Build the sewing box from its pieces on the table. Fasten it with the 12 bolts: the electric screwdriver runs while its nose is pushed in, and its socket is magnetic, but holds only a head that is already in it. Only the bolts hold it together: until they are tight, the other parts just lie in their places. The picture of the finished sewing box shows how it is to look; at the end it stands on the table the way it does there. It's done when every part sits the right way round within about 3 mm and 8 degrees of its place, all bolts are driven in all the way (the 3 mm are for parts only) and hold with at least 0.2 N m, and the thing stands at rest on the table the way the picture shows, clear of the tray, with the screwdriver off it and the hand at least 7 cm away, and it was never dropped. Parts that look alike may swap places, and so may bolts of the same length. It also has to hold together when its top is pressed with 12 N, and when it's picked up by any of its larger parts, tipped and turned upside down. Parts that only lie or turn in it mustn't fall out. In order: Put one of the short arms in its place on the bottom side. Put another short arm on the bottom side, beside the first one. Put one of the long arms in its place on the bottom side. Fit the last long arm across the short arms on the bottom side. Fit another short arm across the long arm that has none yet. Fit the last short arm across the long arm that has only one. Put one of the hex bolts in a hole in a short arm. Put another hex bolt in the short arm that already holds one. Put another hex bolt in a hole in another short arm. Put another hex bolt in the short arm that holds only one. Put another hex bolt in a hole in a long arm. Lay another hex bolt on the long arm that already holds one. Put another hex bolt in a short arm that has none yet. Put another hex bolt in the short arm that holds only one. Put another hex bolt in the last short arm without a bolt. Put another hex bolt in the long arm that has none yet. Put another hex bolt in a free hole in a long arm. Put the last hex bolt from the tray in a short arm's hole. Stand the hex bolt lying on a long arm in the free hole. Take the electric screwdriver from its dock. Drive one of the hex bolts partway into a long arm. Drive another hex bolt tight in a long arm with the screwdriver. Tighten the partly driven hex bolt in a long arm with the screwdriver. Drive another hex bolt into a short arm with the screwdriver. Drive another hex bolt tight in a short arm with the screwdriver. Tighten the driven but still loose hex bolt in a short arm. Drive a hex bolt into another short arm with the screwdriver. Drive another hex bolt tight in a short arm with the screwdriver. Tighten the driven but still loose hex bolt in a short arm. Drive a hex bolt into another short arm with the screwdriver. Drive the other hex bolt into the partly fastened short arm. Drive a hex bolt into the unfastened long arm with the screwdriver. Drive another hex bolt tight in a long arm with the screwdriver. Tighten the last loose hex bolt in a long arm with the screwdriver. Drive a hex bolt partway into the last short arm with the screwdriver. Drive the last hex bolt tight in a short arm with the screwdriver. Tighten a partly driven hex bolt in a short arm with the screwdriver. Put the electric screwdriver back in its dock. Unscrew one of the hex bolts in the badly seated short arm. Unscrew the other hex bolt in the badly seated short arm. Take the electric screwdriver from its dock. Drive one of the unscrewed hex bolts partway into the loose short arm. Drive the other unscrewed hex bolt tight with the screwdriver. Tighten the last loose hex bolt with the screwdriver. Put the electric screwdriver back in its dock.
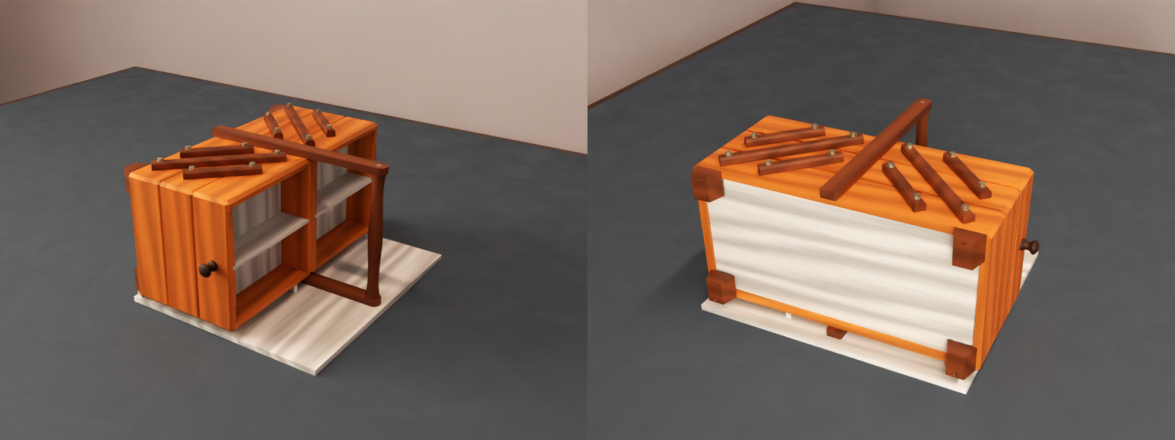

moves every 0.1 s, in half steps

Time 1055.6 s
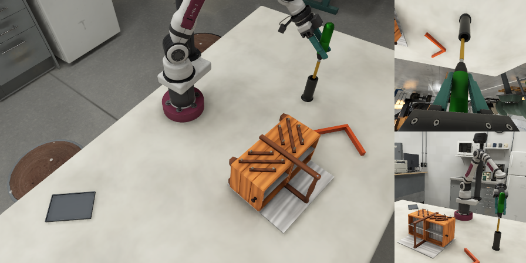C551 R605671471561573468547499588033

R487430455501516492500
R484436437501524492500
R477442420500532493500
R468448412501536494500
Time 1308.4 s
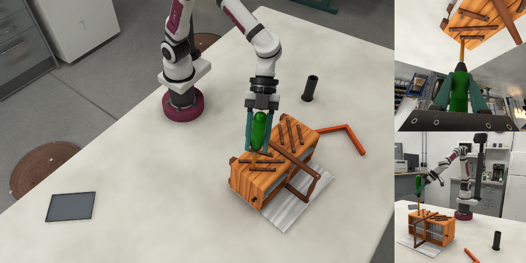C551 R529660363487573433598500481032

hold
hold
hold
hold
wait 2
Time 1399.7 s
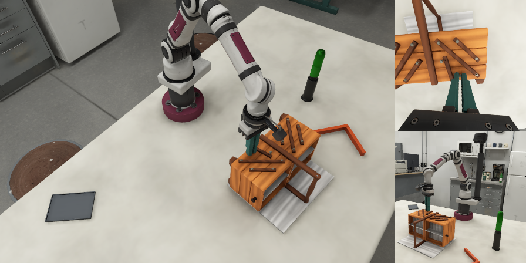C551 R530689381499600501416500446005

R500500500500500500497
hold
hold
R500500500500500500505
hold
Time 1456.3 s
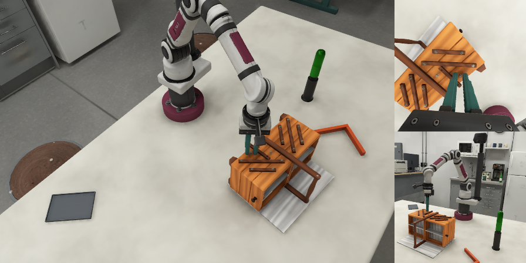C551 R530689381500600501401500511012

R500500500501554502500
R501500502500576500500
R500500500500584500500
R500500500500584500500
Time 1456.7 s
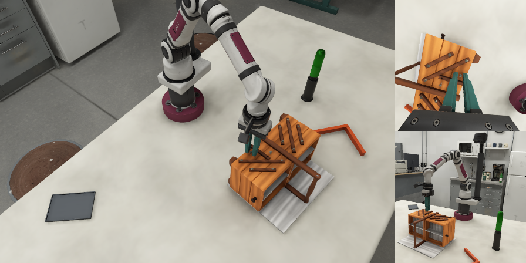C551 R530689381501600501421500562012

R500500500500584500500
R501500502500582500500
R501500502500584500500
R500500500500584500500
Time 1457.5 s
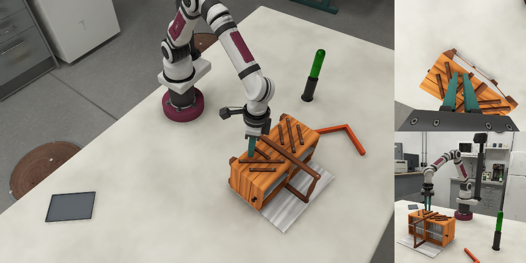C551 R530689382501600499533501594012

R499500498502584499500
R500500497502584499500
R500500500500584500500
R501500502500582500500
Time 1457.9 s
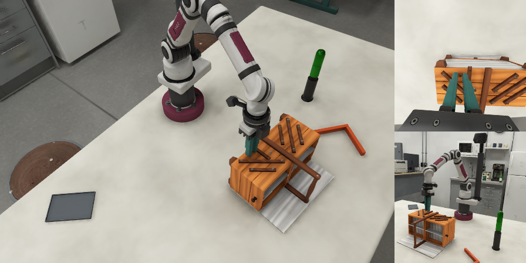C551 R530689382501600498582501557012

R501500502500582500500
R500500500502582499500
R500500500502584499500
R500500500500584500500
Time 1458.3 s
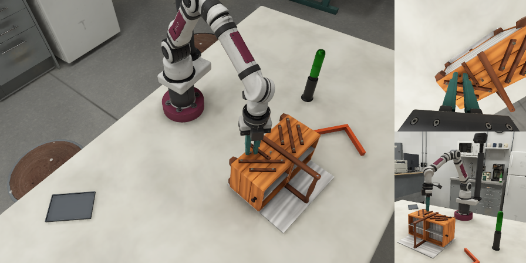C551 R531689382500600498600500499012

R501500502500584500500
R500498500500582500500
R500498500500582500500
R500500500500584500500
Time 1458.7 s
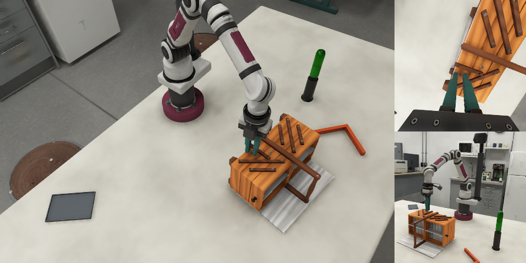C551 R531689382499600498585500447012

R500500500500584500500
R499500498500584500500
R500500500500582500500
R500500500500582500500
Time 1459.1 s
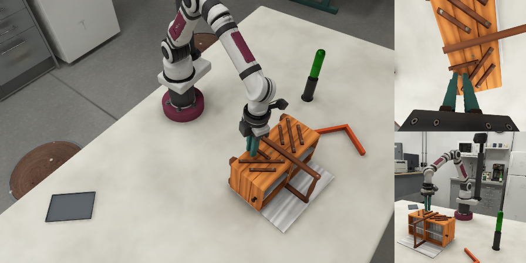C551 R531689382498600499531500405012

R500500500499582498500
R500500500499584498500
R500500500500584500500
R500500500500582500500
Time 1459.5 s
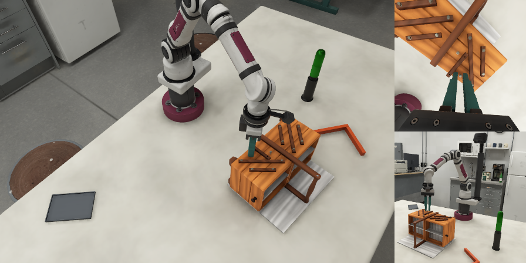C551 R531689381499600500470499405012

R500500500500584500500
R500500500500584500500
R500500500500582500500
R500500500500562500500
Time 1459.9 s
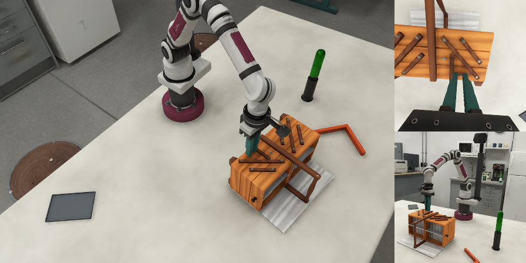C551 R530689381499600500421499438012

R500500500500528500500
hold
hold
R500500500500500500500
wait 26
R498500501
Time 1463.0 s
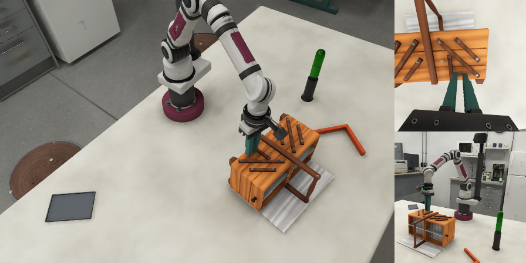C551 R530689381499600501417499444012

R498498501
hold
hold
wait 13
R502502499
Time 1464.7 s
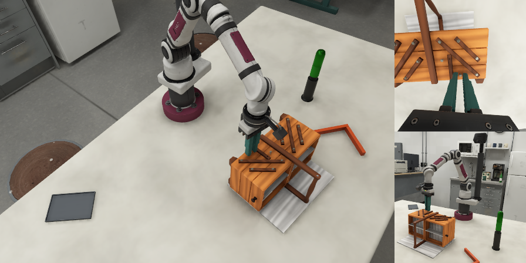C551 R530689381499600501417499444012

R500502497
R499500498
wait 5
R500500500500500500494
hold
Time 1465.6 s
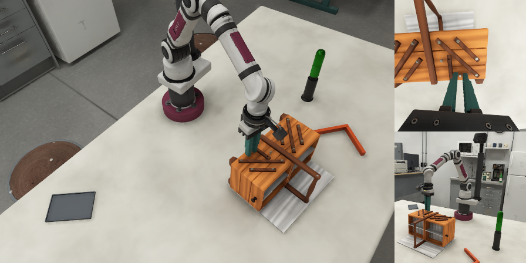C551 R530689381499600501417499444012

hold
hold
hold
R500500500500500500497
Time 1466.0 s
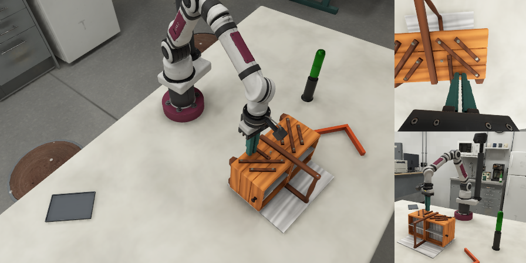C551 R530689381499600501417500444005

hold
hold
R500500500500500500505
hold
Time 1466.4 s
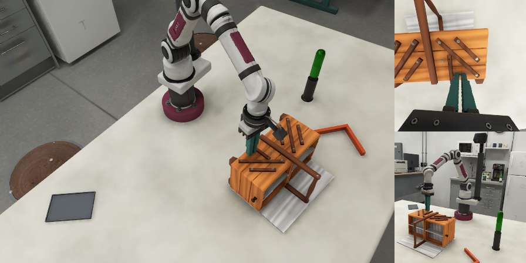C551 R530689381499600501417500444005

R500500500500482500500
R500500500500448500500
R500500500500424500500
R500500500500418500500
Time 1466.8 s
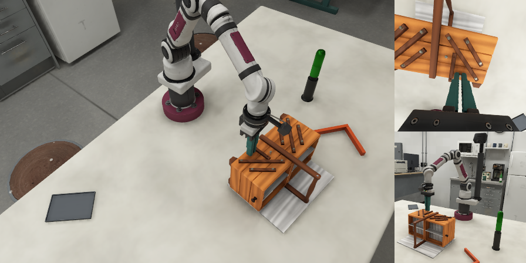C551 R530689381499600500440499420005

R500502500500418500500
R500500500500416500500
R500500500500416500500
R500500500500418500500
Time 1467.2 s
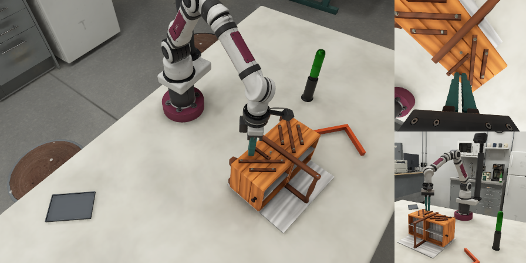C551 R531689381499600499498499400005

R500502500500418500500
R500502500500418500500
R500502500500416500500
R500502500500416500500
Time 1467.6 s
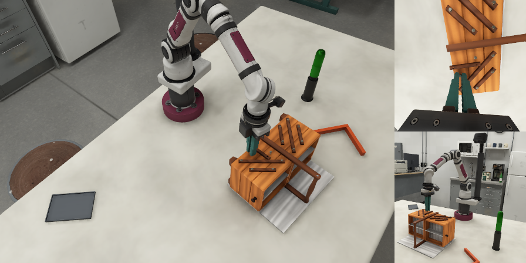C551 R531689382499600499556499417005

R500502500500418500500
R499502498500418500500
R499502498500418500500
R500502500500416500500
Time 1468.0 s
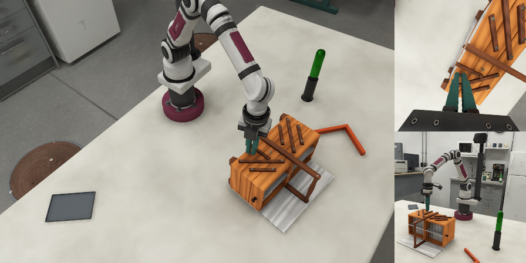C551 R531689382500600499591500458005

R500502500498416501500
R500500500498418501500
R500500500500418500500
R500502497500416500500
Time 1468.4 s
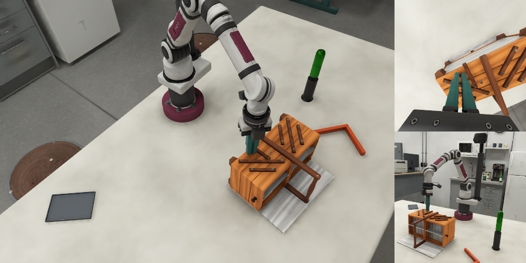C551 R530689382500600499597500526005

R500502497500416500500
R502502499500418500500
R502502499497418500500
R502502499497416500500
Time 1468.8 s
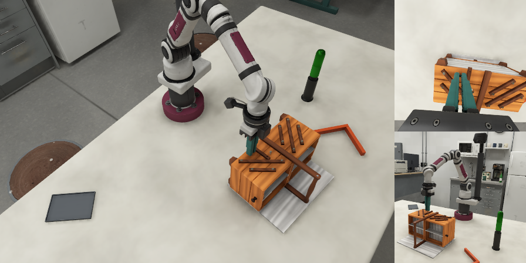C551 R530689382501600499564500577005

R502502499500416500500
R502502499500416500500
R502502499499416498500
R502502499499418498500
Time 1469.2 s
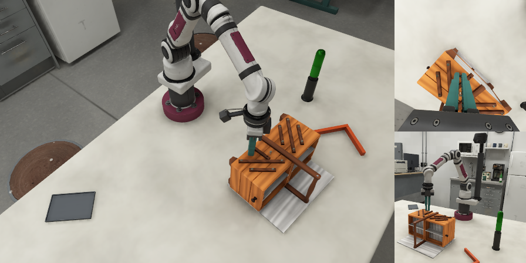C551 R530689382501600500506500600005

R500502500499418498500
R500502500499416498500
R502502499500416500500
R500502500500418500500
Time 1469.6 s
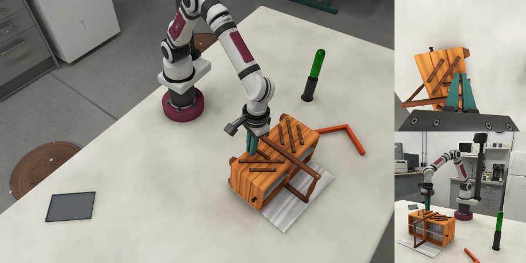C551 R530689382501600501447500585005

R500502500500418500500
R500502500500416500500
R500502500500418500500
R500502500499418498500
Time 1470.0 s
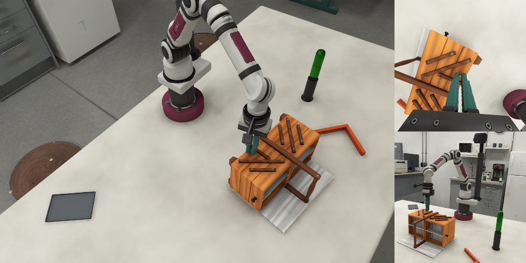C551 R530689381500600501408500539005

R500502500500434500500
R500502500500468500500
hold
hold
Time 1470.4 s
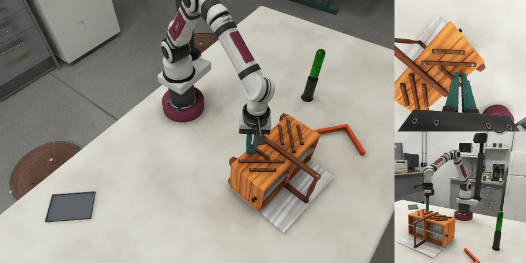C551 R530689381500600501400500509005

hold
R500502500500502500515
R500502500500502500507
hold
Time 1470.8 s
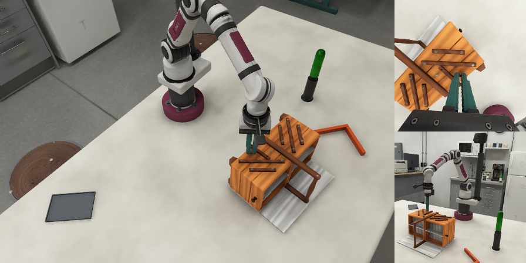C551 R530689381500600501400500510008

hold
R500500500500500500500
hold
hold
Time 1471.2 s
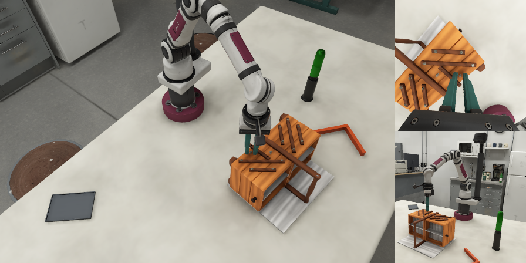C551 R530689381500600501400500510012

hold
hold
hold
R500500500500522500500
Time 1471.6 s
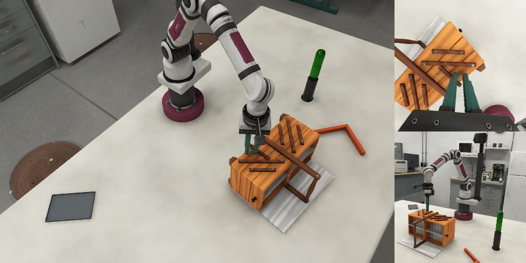C551 R530689381500600501400500510012

R500500500500556500500
R500500500500576500500
R500500500500582500500
R500500500500584500500
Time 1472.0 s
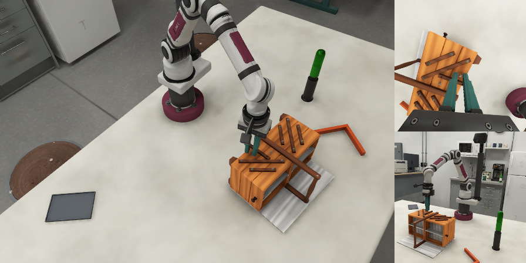C551 R530689381501600500417500556012

R500500500500584500500
R500500500500584500500
R500500500500582500500
R500498500500582500500
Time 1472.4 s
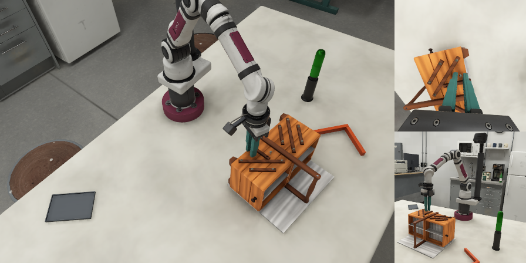C551 R530689382501600500465501594012

R501498502500584500500
R501500502502584499500
R500500500502582499500
R499500498501582502500
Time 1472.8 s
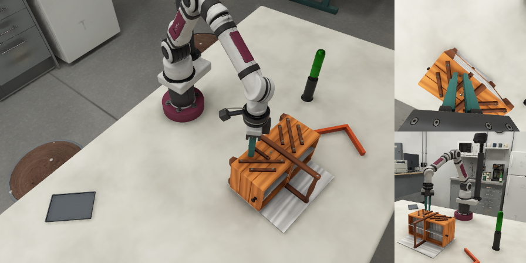C551 R530689382501600499526500597012

R499500498501584502500
R500500500500584500500
R500500500500582500500
R500500500500582500500
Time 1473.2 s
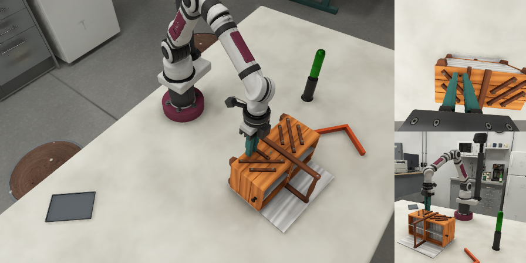C551 R530689382500600499578501563012

R500500500500582500500
R500500500500584500500
R500500500500584500500
R500500500500582500500
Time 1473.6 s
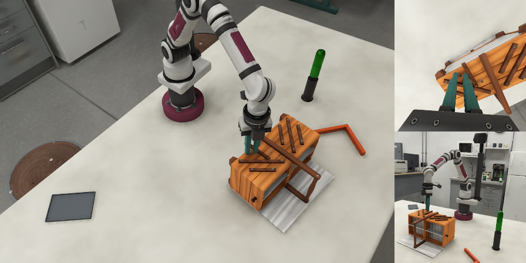C551 R531689382500600498600500506012

R502500499499582498500
R502502499499582498500
R500500500500582500500
R498500501502584499500
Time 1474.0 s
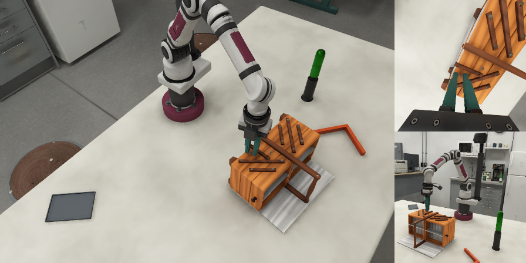C551 R531689382499600498585500447012

R498500501500584500500
R500500500500584500500
R500500500500584500500
R500500500500584500500
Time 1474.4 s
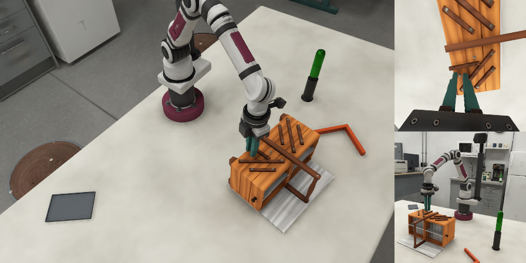C551 R531689381499600499538500408012

R500500500500582500500
R500500500500582500500
R500500500500582500500
R502500499499584498500
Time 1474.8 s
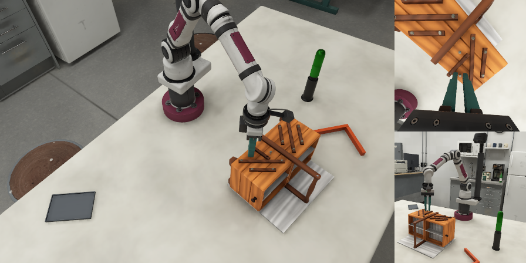C551 R531689381498600500485500401012

R500500500499584498500
R500500500500582500500
R500500500500582500500
R500500500500562500500
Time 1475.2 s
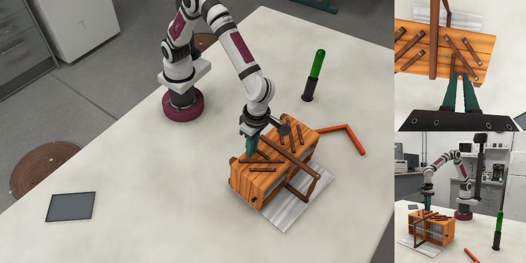C551 R530689381499600500425500434012

R498500501500528500500
hold
R500500500
hold
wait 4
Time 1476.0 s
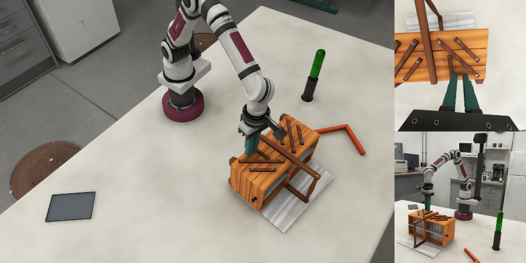C551 R530689381499600500418500443012

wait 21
R501500502
hold
hold
hold
hold
hold
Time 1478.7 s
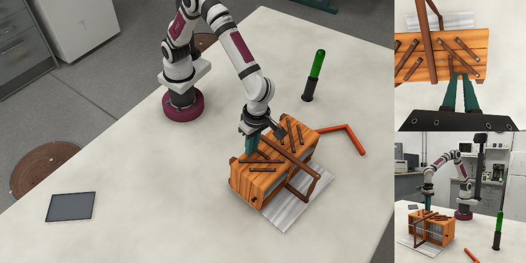C551 R530689381499600500418500443012

hold
hold
hold
hold
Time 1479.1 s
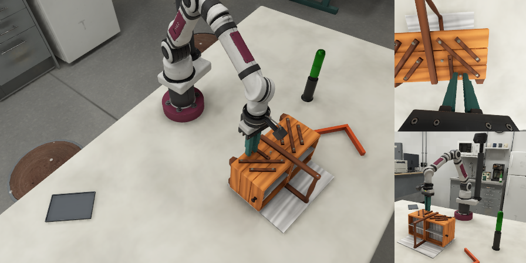C551 R530689381499600500418500443012

hold
hold
hold
hold
